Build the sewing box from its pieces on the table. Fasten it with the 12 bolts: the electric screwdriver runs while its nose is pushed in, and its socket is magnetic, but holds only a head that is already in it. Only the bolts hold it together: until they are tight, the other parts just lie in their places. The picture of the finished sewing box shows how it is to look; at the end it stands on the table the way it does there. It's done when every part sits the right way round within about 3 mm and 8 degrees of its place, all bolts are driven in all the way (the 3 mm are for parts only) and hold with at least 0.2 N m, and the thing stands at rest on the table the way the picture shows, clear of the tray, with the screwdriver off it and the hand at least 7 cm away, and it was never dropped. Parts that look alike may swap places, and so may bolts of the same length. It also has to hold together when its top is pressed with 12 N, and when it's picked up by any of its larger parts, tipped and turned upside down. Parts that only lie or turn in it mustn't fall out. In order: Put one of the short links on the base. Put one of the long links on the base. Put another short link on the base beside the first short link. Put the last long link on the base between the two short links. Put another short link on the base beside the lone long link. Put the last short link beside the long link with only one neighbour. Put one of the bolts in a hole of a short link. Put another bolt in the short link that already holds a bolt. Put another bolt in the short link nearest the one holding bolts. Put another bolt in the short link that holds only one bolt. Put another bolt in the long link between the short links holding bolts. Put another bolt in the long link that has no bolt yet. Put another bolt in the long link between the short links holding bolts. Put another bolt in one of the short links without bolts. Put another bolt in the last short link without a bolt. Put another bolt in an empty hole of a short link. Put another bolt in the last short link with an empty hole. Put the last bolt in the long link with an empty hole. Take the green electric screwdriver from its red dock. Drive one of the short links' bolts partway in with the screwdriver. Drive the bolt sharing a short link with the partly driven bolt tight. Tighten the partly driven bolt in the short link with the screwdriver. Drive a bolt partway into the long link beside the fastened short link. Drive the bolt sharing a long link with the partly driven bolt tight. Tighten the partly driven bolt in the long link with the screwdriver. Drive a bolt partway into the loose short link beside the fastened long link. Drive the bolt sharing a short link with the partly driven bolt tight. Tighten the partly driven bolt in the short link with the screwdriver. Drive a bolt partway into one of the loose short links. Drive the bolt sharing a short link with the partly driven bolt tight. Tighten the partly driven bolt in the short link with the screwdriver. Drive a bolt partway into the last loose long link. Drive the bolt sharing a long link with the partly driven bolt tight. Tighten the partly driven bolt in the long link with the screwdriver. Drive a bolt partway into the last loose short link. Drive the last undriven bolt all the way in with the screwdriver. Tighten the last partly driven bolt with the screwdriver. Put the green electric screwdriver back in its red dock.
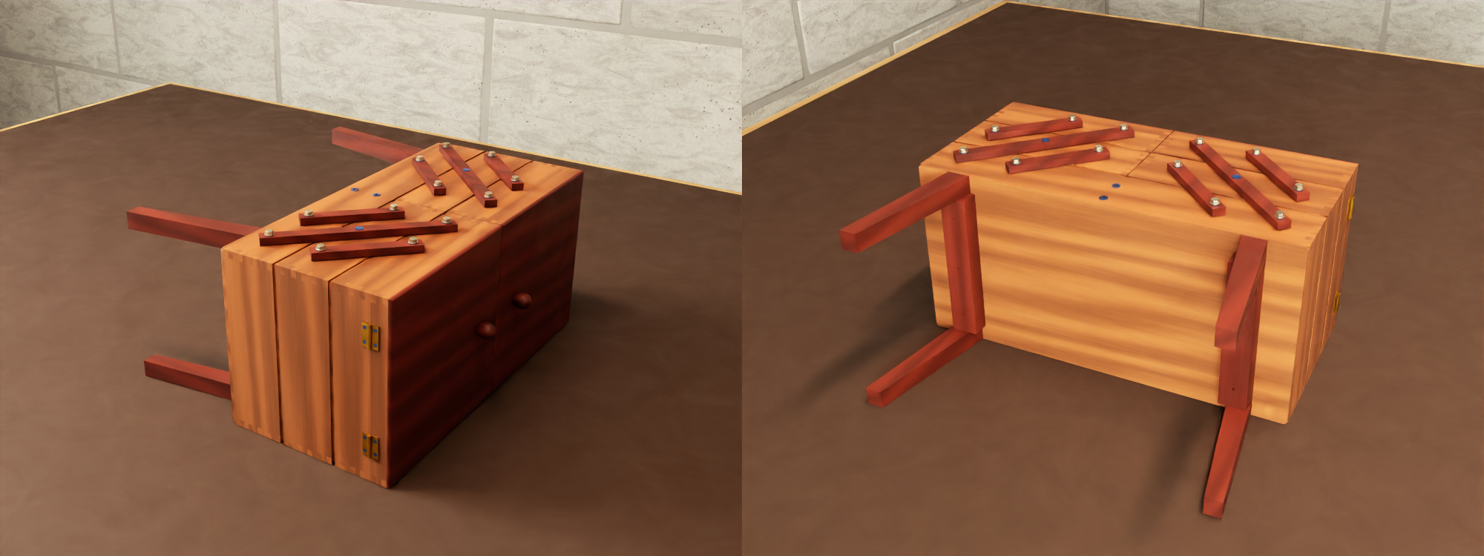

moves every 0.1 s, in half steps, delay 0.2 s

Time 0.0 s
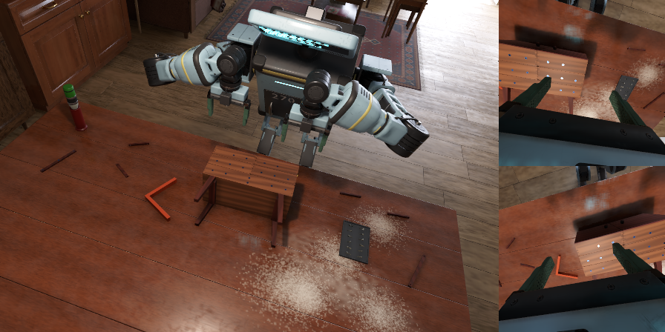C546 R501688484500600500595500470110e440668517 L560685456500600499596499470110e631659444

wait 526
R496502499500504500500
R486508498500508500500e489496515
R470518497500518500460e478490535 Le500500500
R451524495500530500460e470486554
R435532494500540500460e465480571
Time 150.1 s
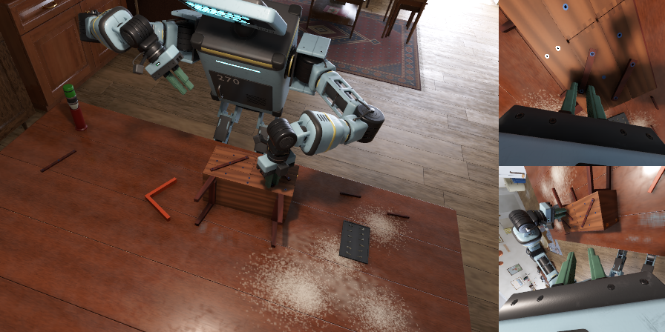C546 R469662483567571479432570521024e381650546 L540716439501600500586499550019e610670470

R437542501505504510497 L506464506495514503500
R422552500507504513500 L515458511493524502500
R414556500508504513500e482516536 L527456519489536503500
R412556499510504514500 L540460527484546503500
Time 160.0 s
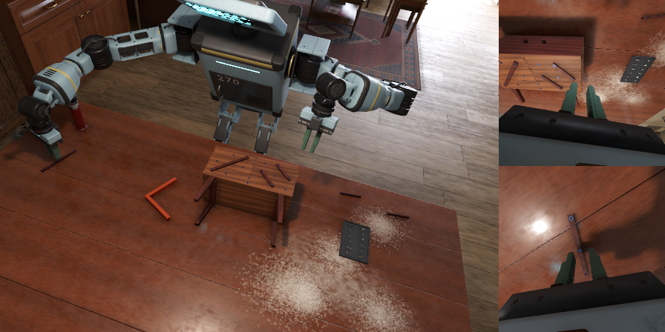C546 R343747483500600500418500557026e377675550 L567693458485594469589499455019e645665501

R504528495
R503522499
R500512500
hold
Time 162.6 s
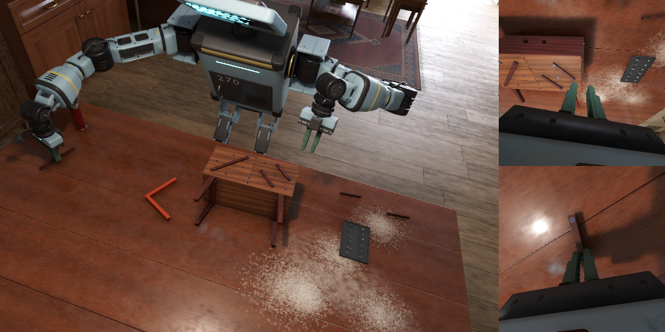C546 R343749482500600500418500557009e377677549 L567693458485594469589499455019e645665501

R499412502
R500410500e499458504
R501406498
R499404497
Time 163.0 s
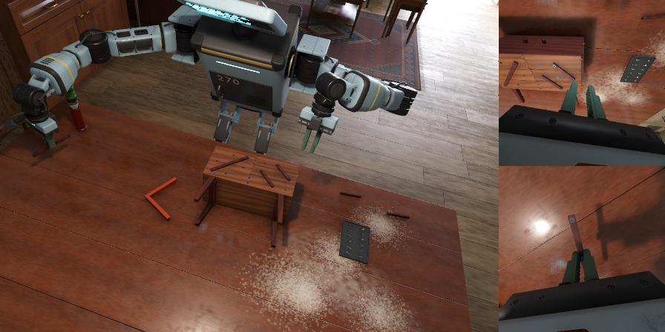C546 R343731482500600500418500557009e376670552 L567693458485594469589499455019e645665501

R498406499
R498408499
R500422500
R502438501
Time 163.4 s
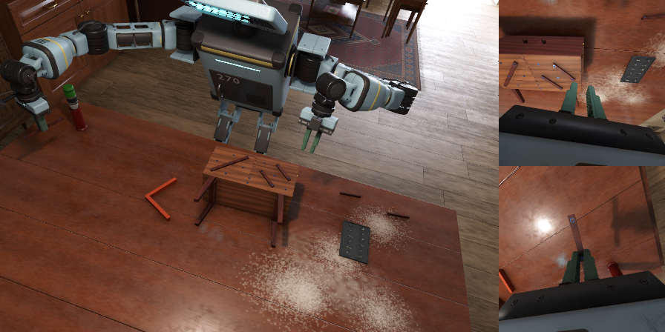C546 R343710482500600500418500557009e376661552 L567694458485594469589499455019e645664501

R499456502
R499474502
R500490500
hold
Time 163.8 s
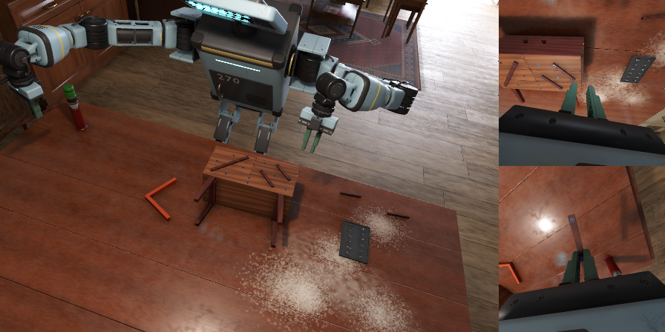C546 R343698482500600500418500557009e377656550 L567693458485594469589499455019e645664501

hold
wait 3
B500503500
B500508500
B500515500
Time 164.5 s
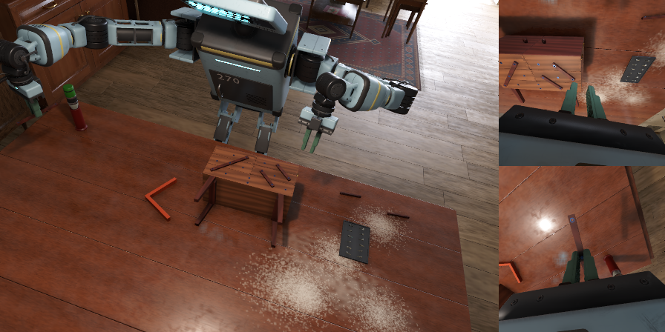C546 R343697482500600500418500557009e378655550 L567693458485594469589499455019e645664501

B500521500
B500526500
B500530500
B500533500
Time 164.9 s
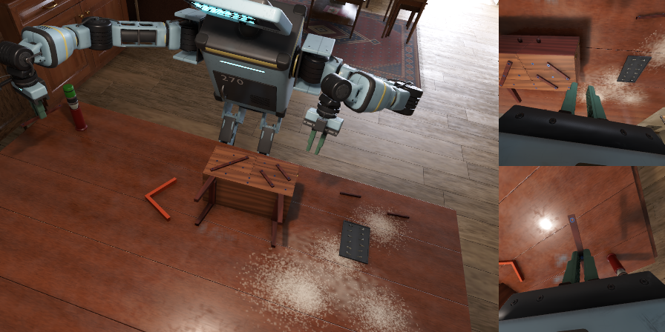C546 R348698481500600500418500557009e383655548 L572693457485594469589499455019e650664499

B500534500
B500534500
B500533500
B500531500
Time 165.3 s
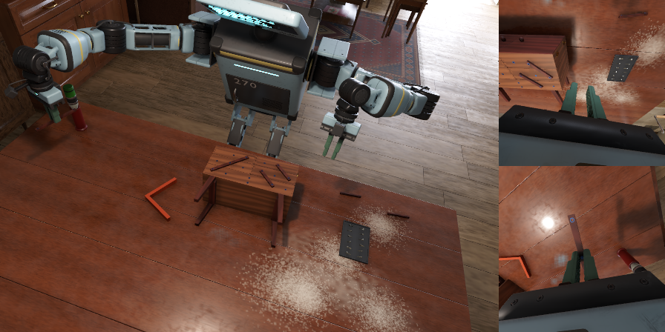C546 R362697476500600500418500557009e397655544 L586693452485594469589499455019e664664495

B500528500
B500524500
B500518500
B500512500
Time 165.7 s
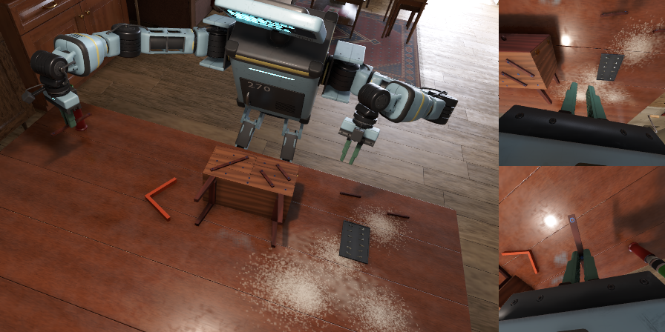C546 R375697472500600500418499557009e410655540 L599694448485594469589500455019e677664491

B500506500
hold
hold
hold
